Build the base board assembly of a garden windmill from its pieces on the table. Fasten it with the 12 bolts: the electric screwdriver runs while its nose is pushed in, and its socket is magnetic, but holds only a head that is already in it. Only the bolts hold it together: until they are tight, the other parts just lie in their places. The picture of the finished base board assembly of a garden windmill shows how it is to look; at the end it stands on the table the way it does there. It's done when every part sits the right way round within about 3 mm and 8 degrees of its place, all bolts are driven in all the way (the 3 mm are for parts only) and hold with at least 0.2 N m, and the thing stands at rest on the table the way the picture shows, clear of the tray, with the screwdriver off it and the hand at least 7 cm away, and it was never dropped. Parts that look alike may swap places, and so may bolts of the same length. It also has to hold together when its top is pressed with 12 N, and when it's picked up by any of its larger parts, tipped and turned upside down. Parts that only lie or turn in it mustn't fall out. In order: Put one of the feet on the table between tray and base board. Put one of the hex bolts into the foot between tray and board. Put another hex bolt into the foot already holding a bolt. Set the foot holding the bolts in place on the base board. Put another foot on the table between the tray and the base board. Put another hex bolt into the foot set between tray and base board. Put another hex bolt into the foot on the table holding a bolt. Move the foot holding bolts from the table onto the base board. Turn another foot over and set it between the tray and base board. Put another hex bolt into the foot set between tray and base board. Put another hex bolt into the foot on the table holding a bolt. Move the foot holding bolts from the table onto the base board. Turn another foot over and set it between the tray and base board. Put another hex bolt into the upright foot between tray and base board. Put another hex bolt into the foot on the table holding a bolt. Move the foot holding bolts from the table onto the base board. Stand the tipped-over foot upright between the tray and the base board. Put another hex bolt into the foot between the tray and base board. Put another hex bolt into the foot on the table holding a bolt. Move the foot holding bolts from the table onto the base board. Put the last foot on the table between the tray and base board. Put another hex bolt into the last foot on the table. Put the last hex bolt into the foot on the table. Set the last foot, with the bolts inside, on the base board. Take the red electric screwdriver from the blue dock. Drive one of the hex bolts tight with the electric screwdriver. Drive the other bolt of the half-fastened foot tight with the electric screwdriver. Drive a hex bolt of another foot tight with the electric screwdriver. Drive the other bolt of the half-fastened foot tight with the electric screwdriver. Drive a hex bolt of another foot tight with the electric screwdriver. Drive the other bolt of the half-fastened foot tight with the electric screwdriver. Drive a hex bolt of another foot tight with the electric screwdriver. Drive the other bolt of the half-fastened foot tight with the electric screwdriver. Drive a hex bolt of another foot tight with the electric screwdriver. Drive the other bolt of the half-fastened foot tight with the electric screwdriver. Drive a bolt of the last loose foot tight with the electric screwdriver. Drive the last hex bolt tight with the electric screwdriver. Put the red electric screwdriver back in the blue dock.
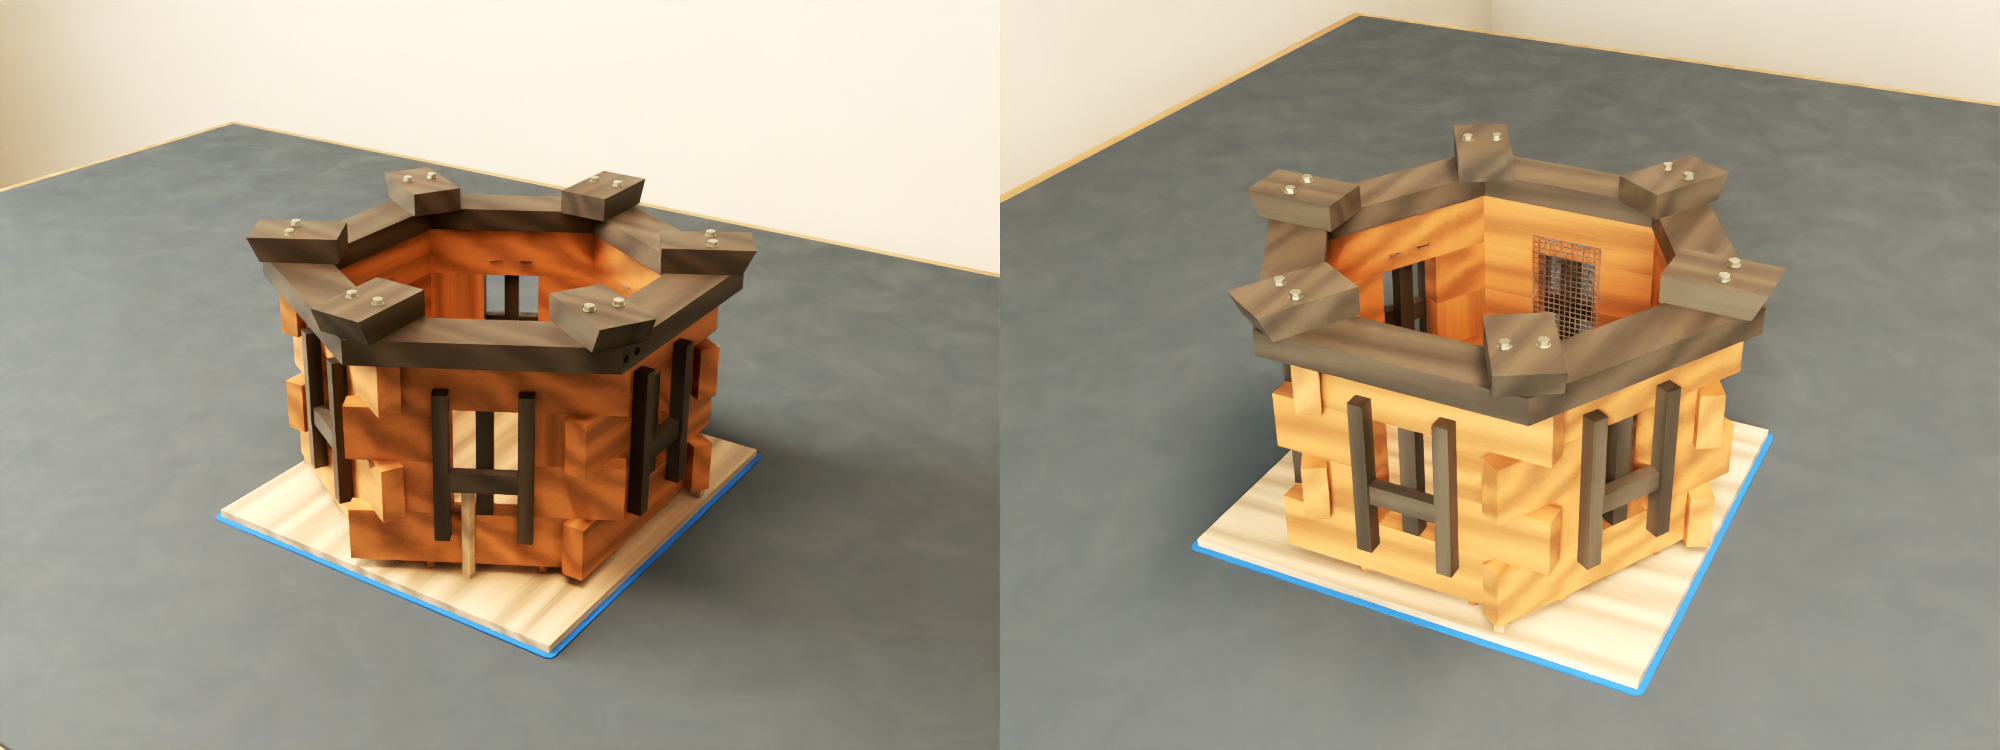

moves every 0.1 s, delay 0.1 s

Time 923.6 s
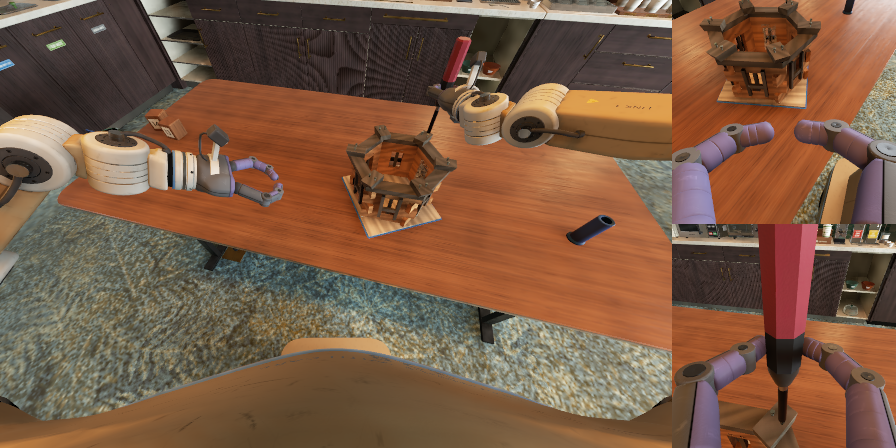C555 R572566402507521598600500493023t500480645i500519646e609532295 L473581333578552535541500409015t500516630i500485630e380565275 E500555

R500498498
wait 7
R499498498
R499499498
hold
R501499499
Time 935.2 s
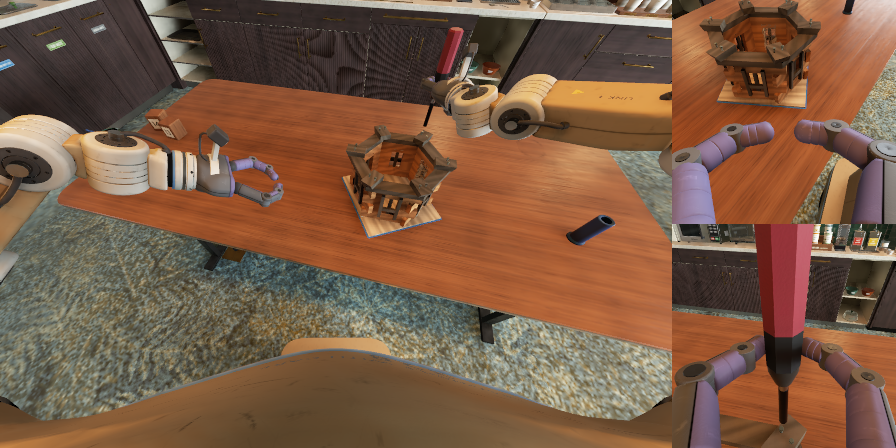C555 R568563406507518598600499493023t500480646i500519646e604531298 L473581333578552535541500409015t500516630i500485630e380565275 E500555

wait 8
Rt500527487
hold
hold
hold
hold
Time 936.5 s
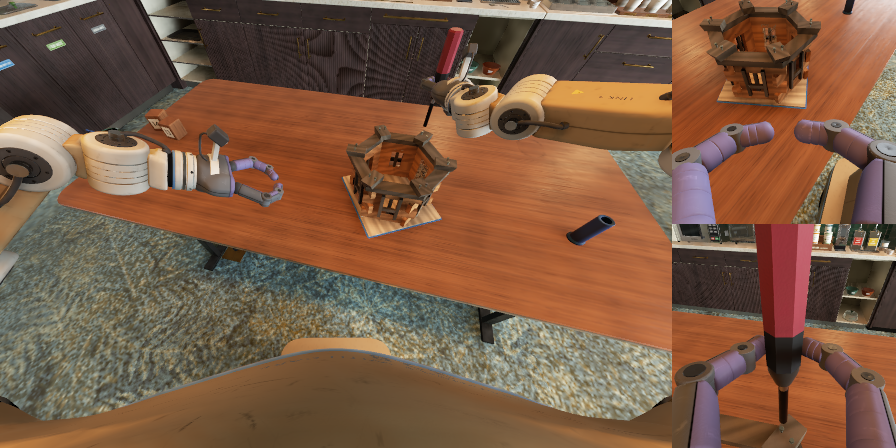C555 R568563406507518598600499493023t500480646i500519646e604531298 L473581333578552535541500409015t500516630i500485630e380565275 E500555

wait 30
Ri500463481
hold
hold
Ri500463480
hold
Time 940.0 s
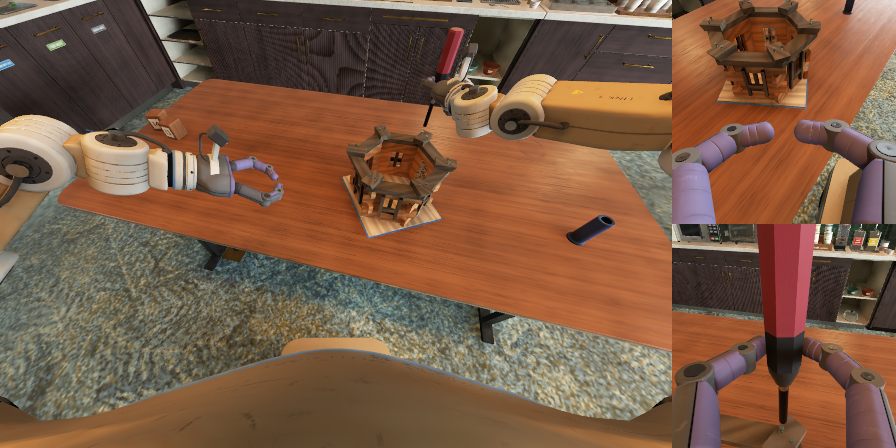C555 R568563406507518598600499493023t500480646i500520646e604531298 L473581333578552535541500409015t500516630i500485630e380565275 E500555

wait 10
R500500498
R499503496
R499506496
R499506496
R500504498
